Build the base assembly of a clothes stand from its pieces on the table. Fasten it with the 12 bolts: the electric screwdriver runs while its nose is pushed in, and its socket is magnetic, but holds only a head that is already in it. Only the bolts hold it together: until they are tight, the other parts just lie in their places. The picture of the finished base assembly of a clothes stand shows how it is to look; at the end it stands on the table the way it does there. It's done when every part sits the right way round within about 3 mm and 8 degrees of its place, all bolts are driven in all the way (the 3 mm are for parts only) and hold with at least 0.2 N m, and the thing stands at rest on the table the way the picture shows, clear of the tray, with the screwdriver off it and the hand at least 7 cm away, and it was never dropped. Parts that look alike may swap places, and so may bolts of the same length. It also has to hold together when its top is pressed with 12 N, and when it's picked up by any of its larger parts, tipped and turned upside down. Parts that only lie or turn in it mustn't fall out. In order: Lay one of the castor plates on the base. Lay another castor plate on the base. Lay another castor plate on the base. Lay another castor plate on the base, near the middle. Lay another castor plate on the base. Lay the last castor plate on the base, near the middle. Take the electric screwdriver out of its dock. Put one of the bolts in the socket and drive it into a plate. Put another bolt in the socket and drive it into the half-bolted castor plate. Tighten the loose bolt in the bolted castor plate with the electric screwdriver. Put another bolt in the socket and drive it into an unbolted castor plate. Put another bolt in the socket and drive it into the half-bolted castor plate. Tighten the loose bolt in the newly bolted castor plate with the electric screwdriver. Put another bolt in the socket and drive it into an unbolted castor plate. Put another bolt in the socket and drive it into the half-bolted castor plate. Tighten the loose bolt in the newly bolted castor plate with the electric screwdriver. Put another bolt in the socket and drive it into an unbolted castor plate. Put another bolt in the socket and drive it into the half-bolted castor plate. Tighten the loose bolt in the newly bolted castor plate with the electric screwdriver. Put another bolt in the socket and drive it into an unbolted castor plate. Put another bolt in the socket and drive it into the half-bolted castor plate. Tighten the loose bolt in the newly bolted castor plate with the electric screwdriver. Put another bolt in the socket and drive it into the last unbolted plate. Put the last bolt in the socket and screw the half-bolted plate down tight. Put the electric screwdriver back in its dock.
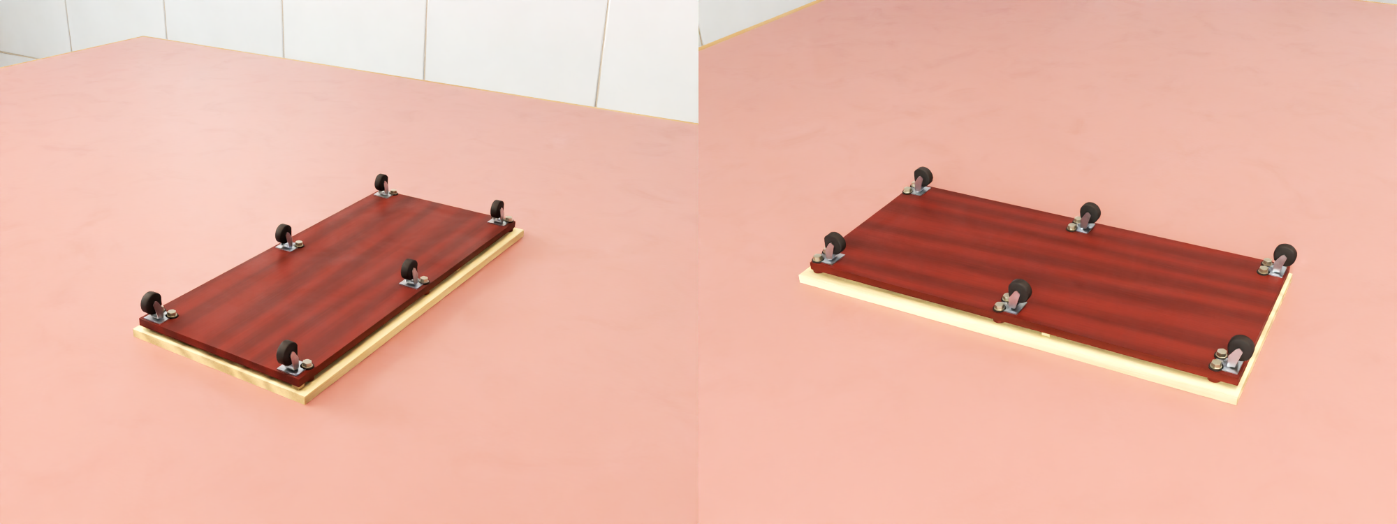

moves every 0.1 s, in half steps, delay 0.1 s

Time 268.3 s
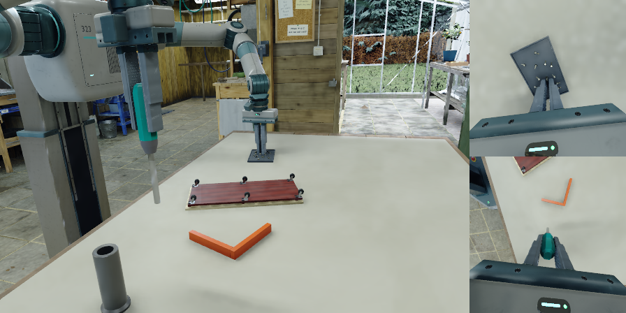C518 R465533379500600500582500442028e384489364 L523602562502600505408500540008e500488628

hold
hold
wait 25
R500496508 L498492501
R506498523 L498476501
R516500546e527490506 L496458499498500499500
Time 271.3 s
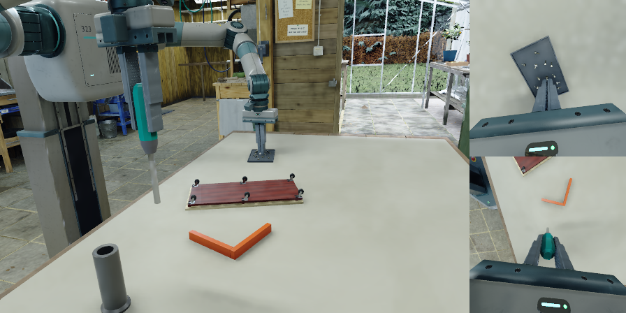C518 R465533379501600500581500442028e385489364 L523601562502600505408500540002e500488628

R529500573 L495444490493500502500
R540502597e564490515 L489444472479500508500
R548508614 L479456436455500518500
R551512623e588496526 L471470400430500525500e470540554
R554510628e591486531 L468478366409500532500
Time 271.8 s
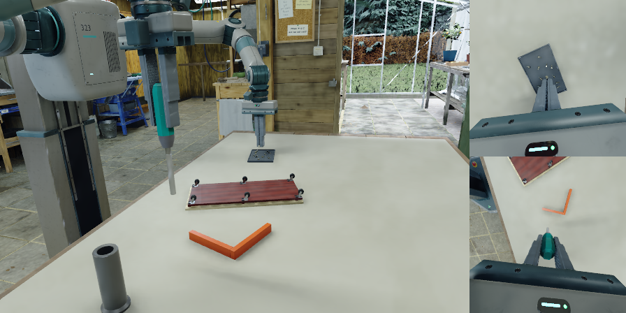C518 R472534394500600500581500442028e396488367 L520593556497600491408501540002e497487634

R552512630 L468482345398498535500
R550512627 L474484334396496534500
R550510627 L477482335401494532500
R548510627e601502553 L478478339410494530500
R548510627 L475478345421494527500e479656458
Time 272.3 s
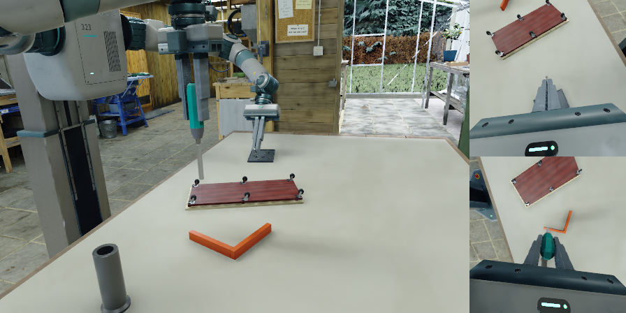C518 R482537419500600500581500442028e415487375 L514590526476572435408503538002e492509637

R549508625 L473480350432494526500
R551508623 L473482350443494523500
R553512624 L473488350455494520500
R553516624 L472490352466494517500e497594397
R555514625 L473492359475496514500
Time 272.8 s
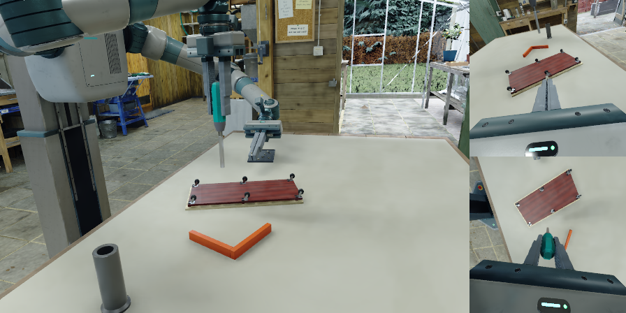C518 R493540444500600500581500442028e434487388 L510587497469536412406503534002e490533622

R551512619 L471490371482496511500
R542510604 L473494394
R530512582 L475494416494498505500
R516516551 L477498435
R505520526 L480498446
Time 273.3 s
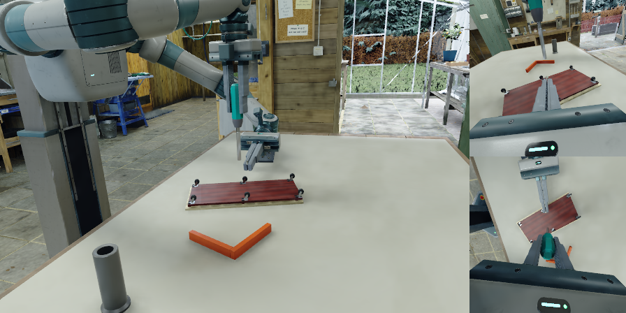C518 R502543463500600500581500442028e446488401 L506586476469525408405500532002e490540609

R498518508 L485496460
R496514501 L486496471
L489496480
L490498485
hold
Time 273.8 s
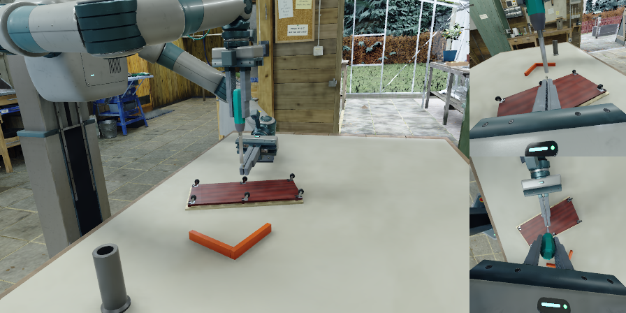C518 R502546466500600500581500442028e447490403 L503586468469525408405500532002e491542603

L495498494
hold
L498496499
hold
hold
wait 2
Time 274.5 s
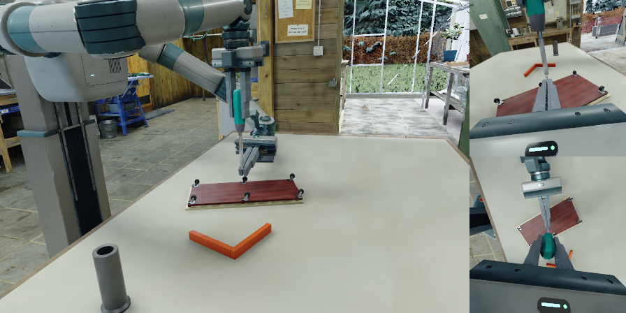C518 R502546466500600500581500442028e447490403 L503585467469525408405500532002e491542602

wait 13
R498500501
R499504502
R500508500
R500508500
R498506499
hold
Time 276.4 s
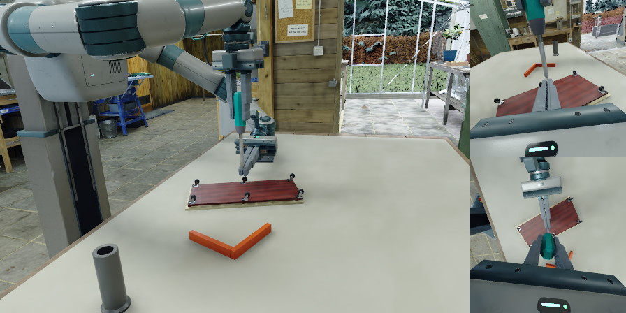C518 R503548466500600500581500442028e447491403 L503586467469525408405500532002e491542602

R498502501
R498504499
R498496501
L498496499
hold
hold
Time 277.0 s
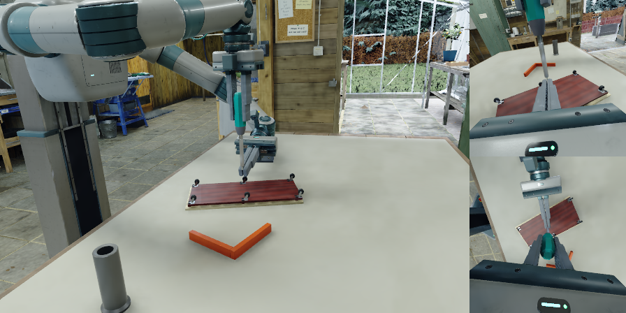C518 R503548466500600500581500442028e447491403 L503586467469525408405500532002e491542602

L498498501
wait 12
R498498499
R496498499
R496498499500474500500
R496498499500430500500
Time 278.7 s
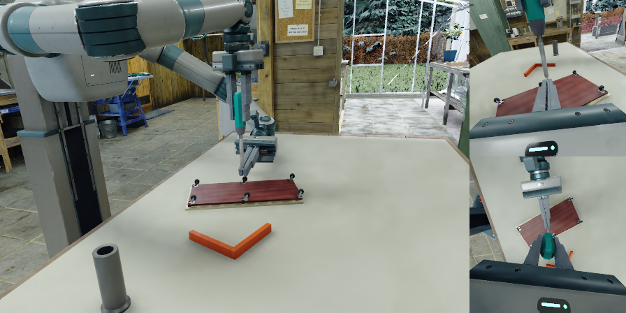C518 R503548466500600500582500442028e447492403 L503586467469525408405500532002e491542603

R498498501498388499500
R498496501498362499500
R498496501498352499500
R496496499500348500500
R497496497500396500500
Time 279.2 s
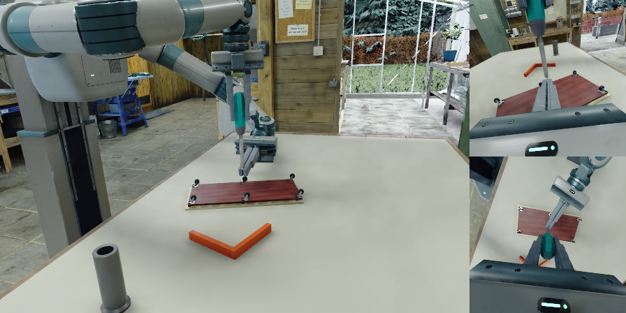C518 R503548466500600500596499526028e447491402 L503586467469525408405500532002e491542602

R497496495500484500500
R499496498500570500500
R500496500500622500500
R499496504500644500500
R497496503500650500500
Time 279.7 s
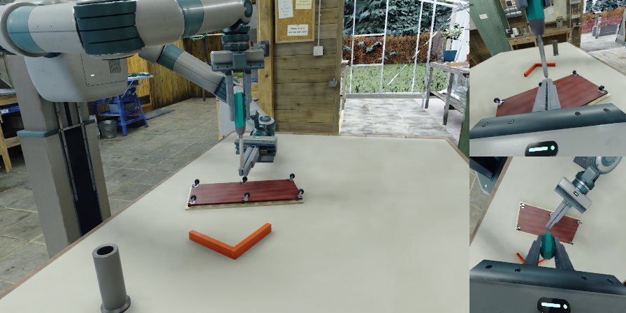C518 R503548466500600500600500506028e447491402 L503586467469525408405500532002e491542602

R496496501500652500500
R494496498500654500500
R497498497500654500500
R501498498500654500500
R500498500500604500500
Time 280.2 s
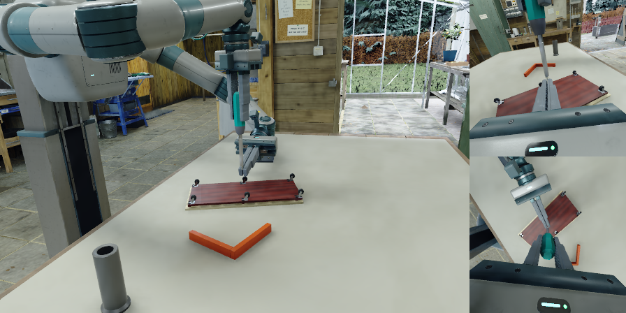C518 R502548466500600500547500412028e447493403 L503586467469525408405500532002e491542603

R499498502498516499500
R497498503498430499500
R497498503500378500500
R496498501500382500500
R496498501500420500500
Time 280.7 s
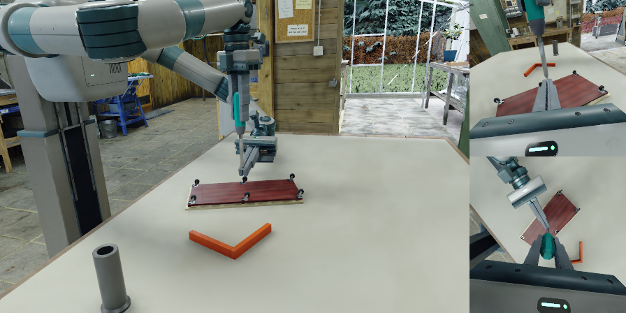C518 R503548466500600500564500423028e447492403 L503586467469525408405500532002e491542603

R496498499
R498498499500484500500
hold
hold
hold
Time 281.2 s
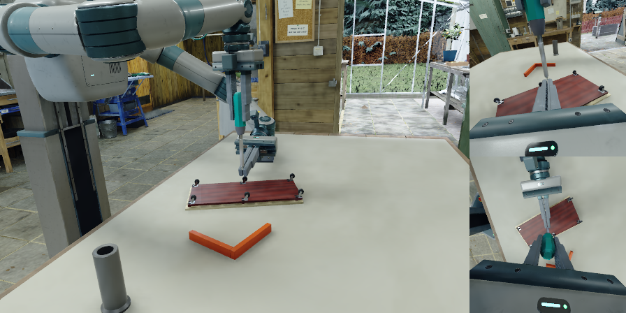C518 R503548466500600500582500442028e447492403 L503586467469525408405500532002e491542602

hold
hold
hold
hold
hold
hold
hold
R498496499
R498494499
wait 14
R496500501
R494502500500486500500
R496502501500444500500
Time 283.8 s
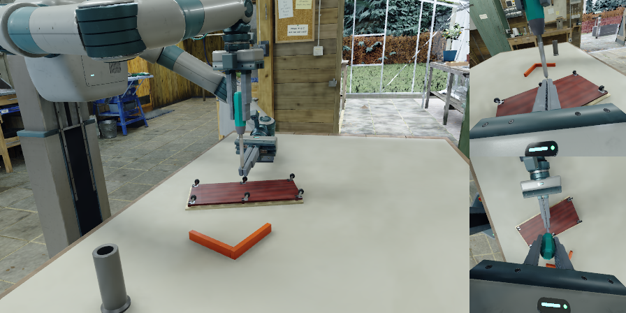C518 R503548466500600500582500443028e447492403 L503586467469525408405500532002e491542603

R496502501500400500500
R496500501500368500500
R496500501500354500500
R496500501500350500500
R496498501498374499500
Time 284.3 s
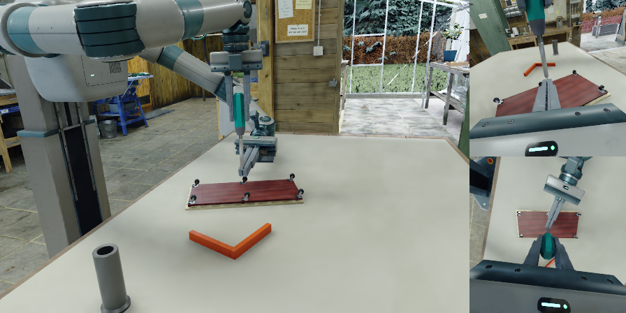C518 R502549466501600501599499510028e447492402 L503586467469525408405500532002e491542602

R496498499498458501500
R496498499499544502500
R499498498499610502500
R501500498499640502500e505502506
R500500500499650502500
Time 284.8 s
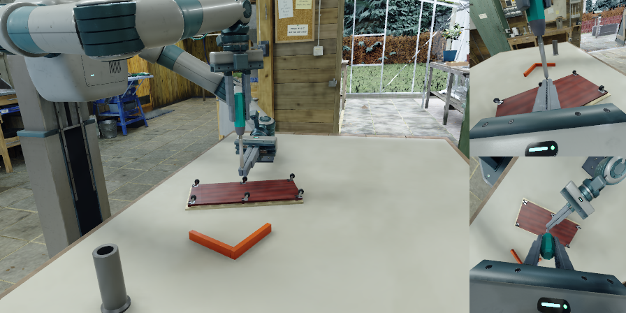C518 R503548466501600501599499512028e447492402 L503586467469525408405500532001e491542602

R499498502499652502500
R496498501498654499500
R494498498498654499500
R495498496500654500500
R497500495500628500500
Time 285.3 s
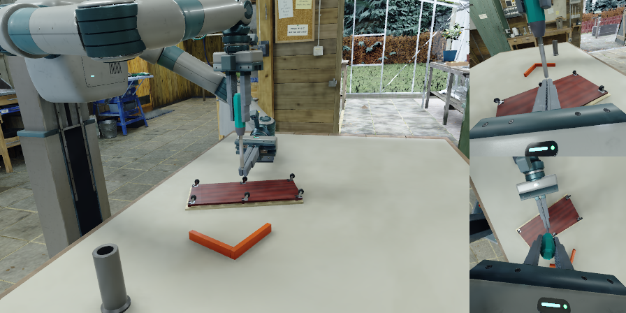C518 R502549466501600500569499428028e447492403 L503586467469525408405500532001e491542603

R499500498499544502500
R499500502499456502500
R499498504498390499500
R497498503498374499500
R497498503500406500500
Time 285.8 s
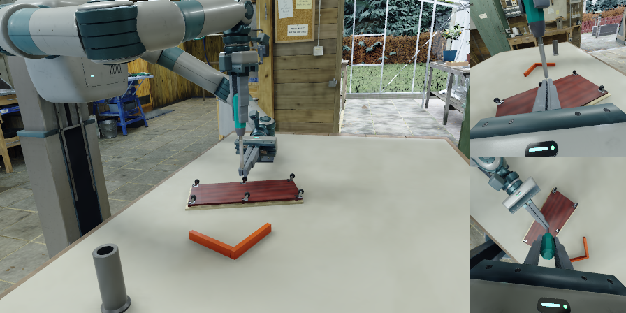C518 R503549466500600500551500414028e447493403 L503586467469525408405500532001e491542603

R498498501500446500500
hold
hold
hold
hold
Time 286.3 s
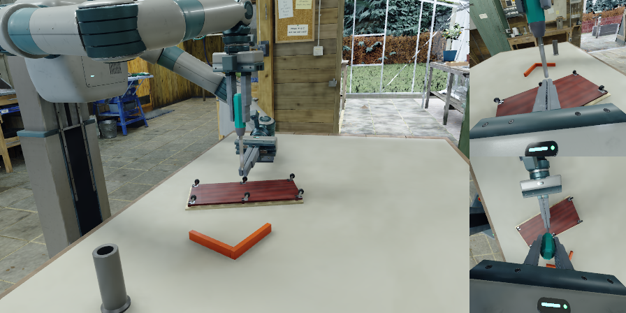C518 R503549466500600500582500442028e447492403 L503586467469525408405500532001e491542603

hold
hold
hold
L498498499500500500514
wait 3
L499498504
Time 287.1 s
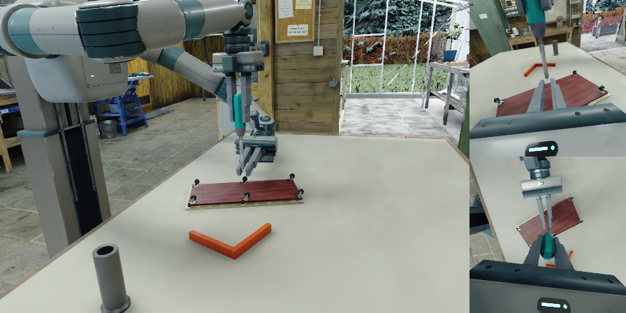C518 R503549466500600500582500442028e447492403 L503586467469525408405500532015e491542603

R498494499 L500494515
R498492499 L505492526
L507490533
R498492501 L509490534
L505492524
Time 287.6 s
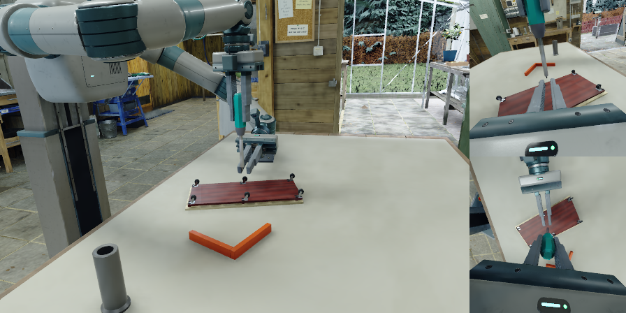C518 R503549466500600500582500442028e447492403 L504585471469525408405500532015e491541606

R498494501
hold
hold
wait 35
L499498502
L504496514500498500500
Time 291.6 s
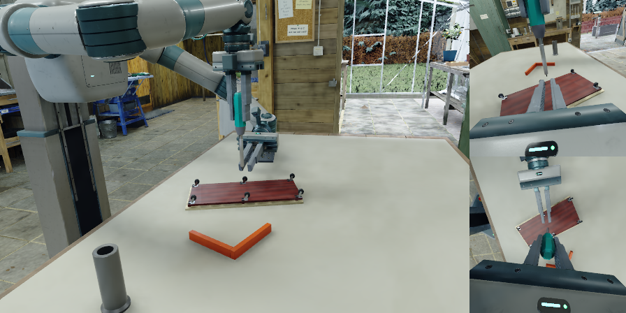C518 R503548466500600500582500442028e447492403 L504584473469525408405500532015e491541608

L511494528502494501505
L516492544501480502500
R497496503 L522492554503462505503
R495502517 L525494570499444512500
R494508536 L532492584496428515500
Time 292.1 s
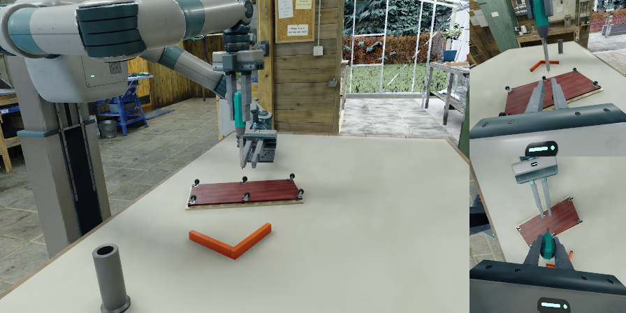C518 R503548467500600500582500442028e448492403 L508584480484525405401497516020e487540619

R490516564 L535494600496418522500
R486522583 L540494612498412529506
R488532578 L546494622503408534500e432494597
R489538559 L550496627508406538505
R492540533 L549502637518408545500
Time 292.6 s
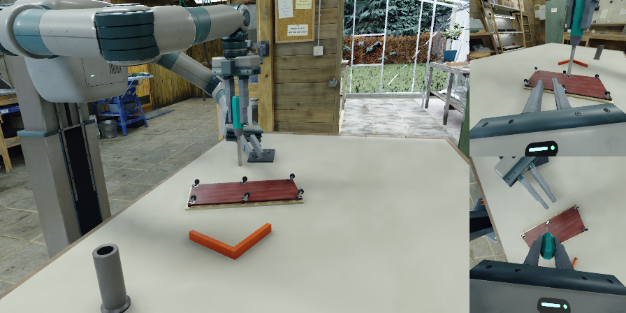C518 R501554480500600499582500442028e453495411 L516582502535527410411479459029e474540641

R494536513 L543512644529412552503
R495528503 L537516652539418559500
R496522501 L527518656547428566503
R498516499 L518518651553442570500
R498512499 L511516641554454572500
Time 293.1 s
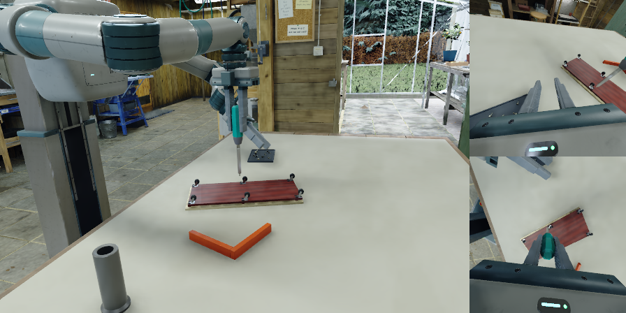C518 R500560482500600500582500442028e453499412 L524585531556564448457469415035e478524648

R498510499 L506514631554466572504
R499508498 L503510624553476574500
R499506498 L500506621553484576500e541442474
R499506498 L499502616552490578500
R499504498 L497502610548496577500
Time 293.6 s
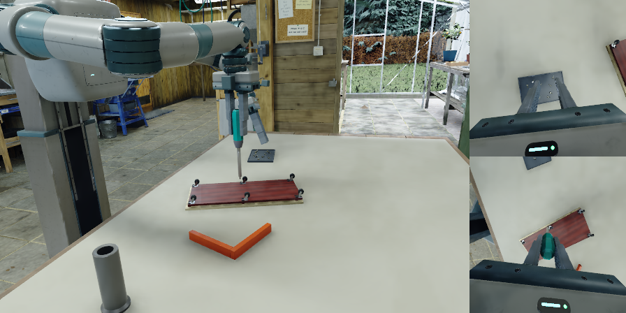C518 R501562482500600500582500442028e453500412 L525589556522596485485488402039e485509646

R499502498 L497510580535500560500
R498500499 L497524547522500540505
L498532520511500520500
L498532508
L498526501501500502497
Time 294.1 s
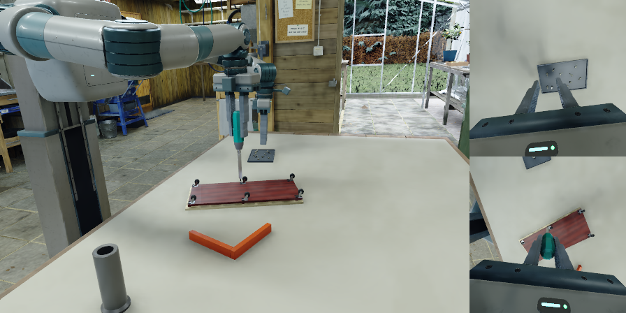C518 R501563482500600500582500442028e453501412 L525594567495600501487500401044e490509640

L498522499
hold
L499506498
hold
hold
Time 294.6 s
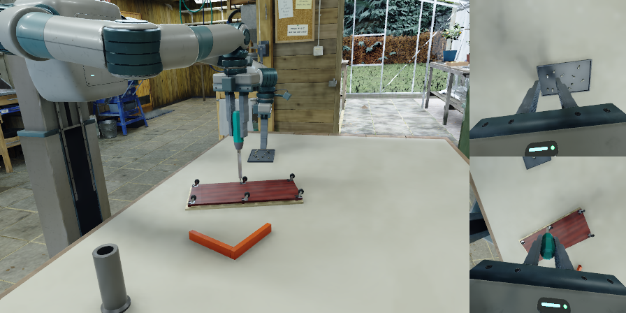C518 R501563482500600500582500442028e453501412 L525597567494600501487500401041e490510640

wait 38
R498498499
R498500499
R499502498
R499504498
hold
R499502498
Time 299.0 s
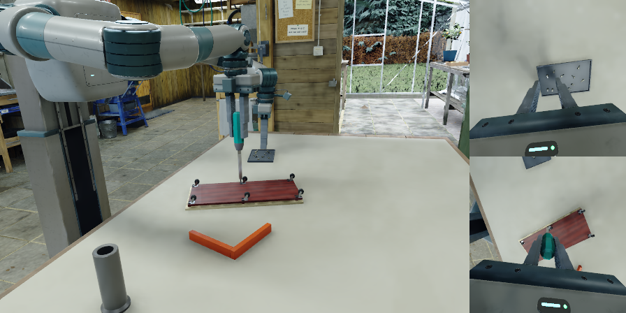C518 R501564481500600500582500442028e453501412 L525597567494600501487500401041e490510640

R498502499
hold
R496502501
R496502501
R496502501
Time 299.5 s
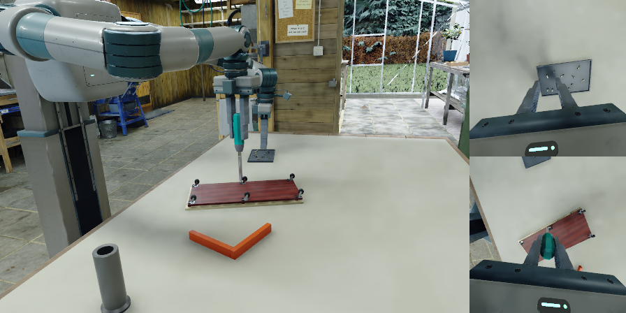C518 R501565482500600500582500442028e453502412 L525597567494600501487500401041e490510640

R498502501
R498502501
hold
hold
R498496499
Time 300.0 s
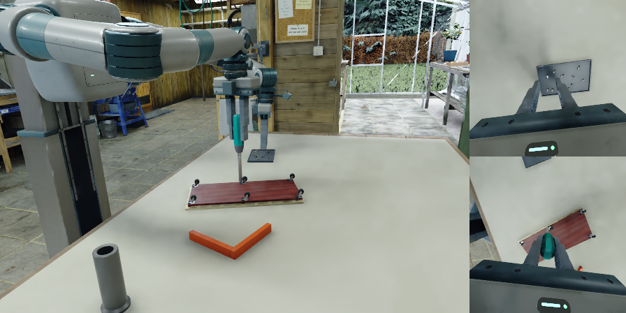C518 R501566482500600499582500442028e453502413 L525597567494600501487500401041e490510640

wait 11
R498498499 L498500499500500500473
R496500501 L498504499
R496502501 L498508499501502498479
R497502503 L499512498
R497502503 L499512498
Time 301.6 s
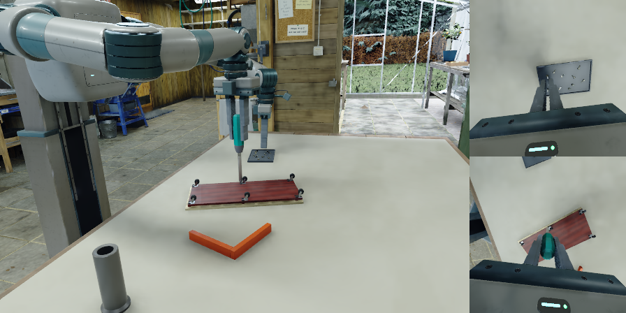C518 R501566482500600499582499442028e453502413 L525598567495600501486500401008e490511640

R496502501 L497512497
R494502498 L497512497
R497502495 L496510499
R499500496 L498508499
R503500497 L498506499
